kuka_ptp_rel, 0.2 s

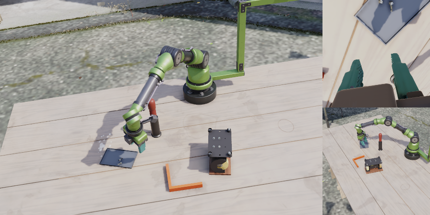R joints 33 51 -6 60 -37 97 -10, 390 -335 95, -28 -3 -96, -78 -58 25, 46. Camera 1516 -245 1210, -77 2 -64, 11 99 -11

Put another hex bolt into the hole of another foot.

PTP_REL {A1 5.84, A2 2.51, A3 0.65, A4 -3.83, A5 7.62, A6 -3.98, A7 6.14}
